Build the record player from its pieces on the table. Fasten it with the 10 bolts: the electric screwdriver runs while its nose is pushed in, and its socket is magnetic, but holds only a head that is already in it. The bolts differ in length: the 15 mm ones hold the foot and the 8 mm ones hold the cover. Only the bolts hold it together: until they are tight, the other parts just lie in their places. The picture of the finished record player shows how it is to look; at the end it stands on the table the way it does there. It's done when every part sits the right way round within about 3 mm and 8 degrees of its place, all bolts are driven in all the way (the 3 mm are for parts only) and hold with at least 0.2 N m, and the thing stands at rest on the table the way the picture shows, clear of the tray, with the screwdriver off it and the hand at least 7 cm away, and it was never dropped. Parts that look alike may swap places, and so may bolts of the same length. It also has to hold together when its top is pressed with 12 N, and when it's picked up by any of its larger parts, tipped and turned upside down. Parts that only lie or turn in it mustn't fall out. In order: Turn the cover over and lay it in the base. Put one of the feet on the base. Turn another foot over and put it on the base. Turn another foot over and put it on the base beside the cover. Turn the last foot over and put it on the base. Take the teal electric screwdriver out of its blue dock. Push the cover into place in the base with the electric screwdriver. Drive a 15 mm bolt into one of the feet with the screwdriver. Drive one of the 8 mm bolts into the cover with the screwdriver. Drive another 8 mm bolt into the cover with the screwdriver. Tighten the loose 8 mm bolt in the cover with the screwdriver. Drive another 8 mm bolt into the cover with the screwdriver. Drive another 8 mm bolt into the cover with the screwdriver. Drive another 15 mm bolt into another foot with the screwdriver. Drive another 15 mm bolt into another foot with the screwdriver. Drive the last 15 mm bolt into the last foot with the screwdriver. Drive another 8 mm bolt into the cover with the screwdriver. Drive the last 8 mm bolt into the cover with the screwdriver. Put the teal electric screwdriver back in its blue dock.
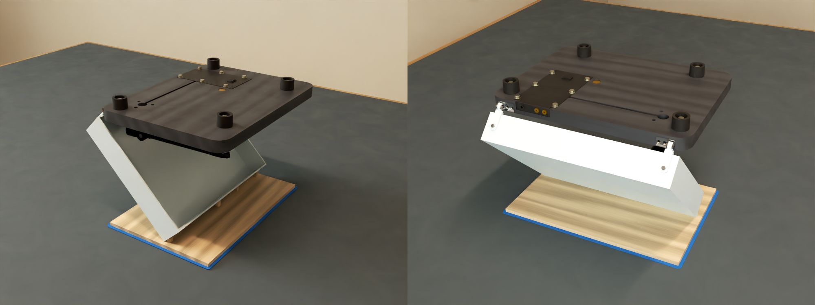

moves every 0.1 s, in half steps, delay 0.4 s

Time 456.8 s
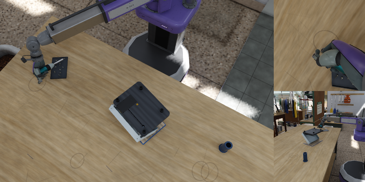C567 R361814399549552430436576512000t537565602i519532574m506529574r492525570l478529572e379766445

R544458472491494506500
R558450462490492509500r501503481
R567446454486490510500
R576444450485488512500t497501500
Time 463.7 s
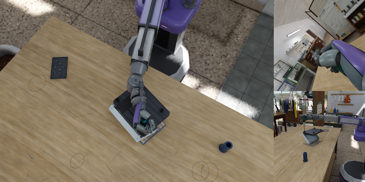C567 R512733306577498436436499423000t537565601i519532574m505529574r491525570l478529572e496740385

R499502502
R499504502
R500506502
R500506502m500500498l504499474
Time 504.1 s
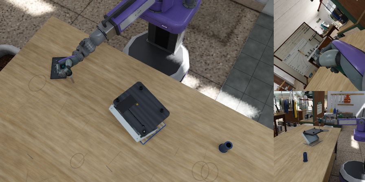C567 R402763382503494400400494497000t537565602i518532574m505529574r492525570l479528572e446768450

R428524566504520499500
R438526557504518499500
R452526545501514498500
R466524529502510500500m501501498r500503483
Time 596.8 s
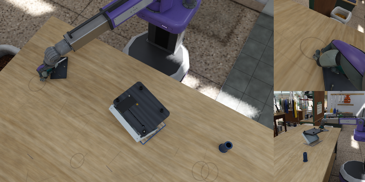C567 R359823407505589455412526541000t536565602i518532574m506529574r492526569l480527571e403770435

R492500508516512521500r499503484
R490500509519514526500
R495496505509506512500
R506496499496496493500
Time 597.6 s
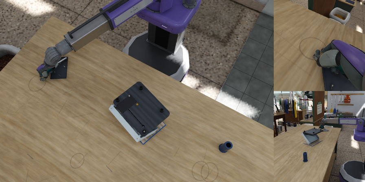C567 R358823407503590456412523542000t536565602i518532574m506529574r492526569l480527571e404770434

R491500506516512521500
R490500509519514526500
R488498509522514528500
R490498509522514528500
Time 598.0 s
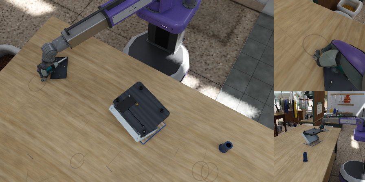C567 R360822406516584449414537534000t536565602i518532574m506529574r492526569l480527571e399768438

R495496505509506512500t498502499
R506496500494496493500
R512494497484490479500
R513494495481488474500
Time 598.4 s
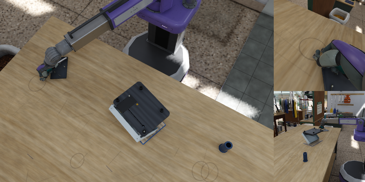C567 R358823407499591459412519544000t536565602i518532574m506529574r492526569l480527571e405771433

R513494495481488474500
R513492495481488474500
R508492498491494488500
R497494505504504507500
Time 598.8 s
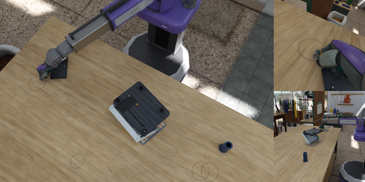C567 R358823407500591458412520544000t536565602i518532574m506529574r492526569l480527571e405771434

R492496508516512521500
R490498509521514526500
R495498505511506512500l503499477
R506498499496496493500
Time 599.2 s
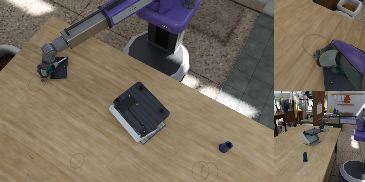C567 R360822406516584449414537534000t536565602i518532574m506529574r492526569l480527571e399768438

R508494498490494486500
R504492499
R499490496l502499477
R495488495
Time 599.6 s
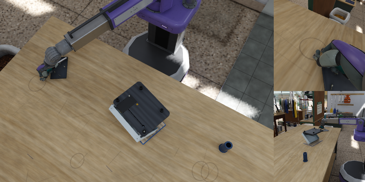C567 R358823407502590456412523542000t536565602i518532574m506529574r492526569l480527571e404770434

R491486490
R491486488
R493486487
R494488491t499502498
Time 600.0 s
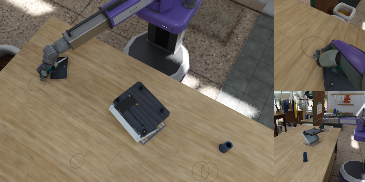C567 R359822406509587452413530538000t536565602i518532574m506529574r492526569l480527571e402769436

hold
hold
hold
Rt498501500
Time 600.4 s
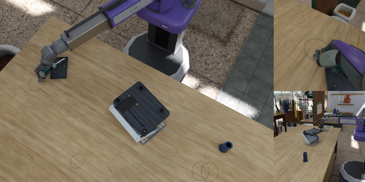C567 R357820404509587452413530539000t536565602i518532574m506529574r492526569l480527571e400767434

hold
hold
hold
hold
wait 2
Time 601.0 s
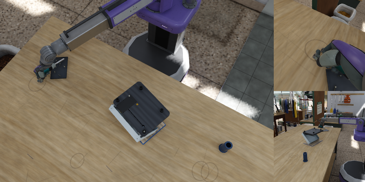C567 R357820403509587452413530539000t535566601i518532574m506529574r492526569l480527571e399767433

Rt499501500
hold
Rl503499477
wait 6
Rt499502500l502499477
hold
hold
hold
Rt498502498
hold
hold
Rr500503484
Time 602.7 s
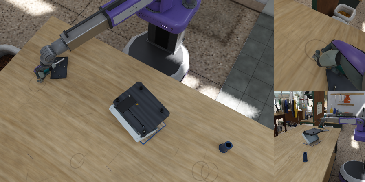C567 R357820403509587452413530539000t536565602i518532574m506529574r492526569l480527571e399767433

hold
hold
hold
Rl503499477
hold
hold
hold
hold
Rl502499477
hold
hold
Rr499503484
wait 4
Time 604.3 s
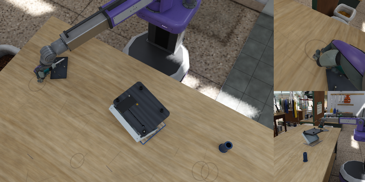C567 R357820403509587452413530539000t536565601i518532574m506529574r492526569l480527571e399767433

hold
hold
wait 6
R500494502
R502490501
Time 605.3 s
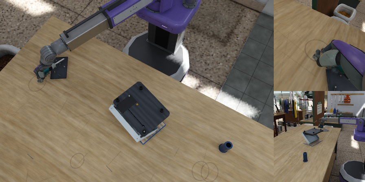C567 R357820403509587452413530539000t536565601i518532574m506529574r492526569l480527571e399767433

R506484499500498500500
R513478493498496500500
R520470489494494500500
R532462481492492500500
R545456476488490501500l503499477
R558450467484486502500
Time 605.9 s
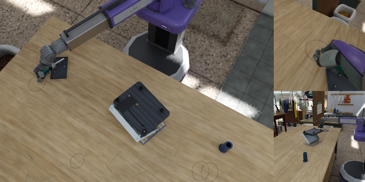C567 R357818402509587452412530538000t536565601i518532574m506529574r492526569l480527571e399766433

R567446462482482501500t499502499
R573442456480480501500
R577442455478480504500
R581442454476480504500
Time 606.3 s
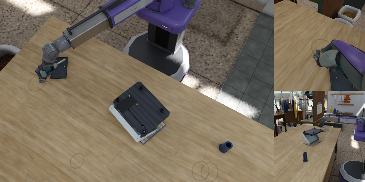C567 R364811398511584446410532530000t536565601i518532574m506529574r492526569l480527571e405761434

R585444453476480504500l502499477
R584448456476480504500
R582448456476480504500
R577446455478480502500
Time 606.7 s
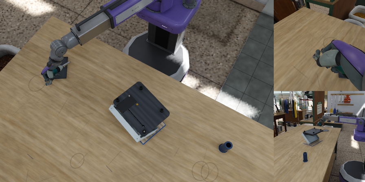C567 R379800388517575436406532513000t536565601i518532574m506529574r492526569l480527571e416756435

R577444453478482504500
R577442453476480504500
R577442455476480504500
R579440455478480504500
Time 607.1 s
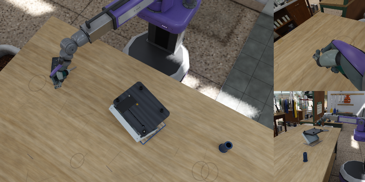C567 R396790378524565427405530496000t536565601i518532574m506529574r492526569l480527571e429752435

R579442455478480504500
R581442452476478504500
R577442453476478504500
R575440456478478504500
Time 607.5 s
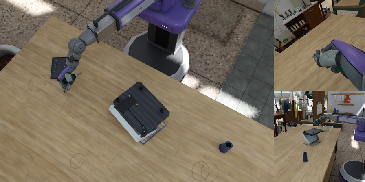C567 R411778368532553422406525479000t536565601i518532574m506529574r492526569l480527571e439749434

R577436455478478504500
R576440458479480505500
R578442459478480504500r500503484l503499477
R579442461478480504500
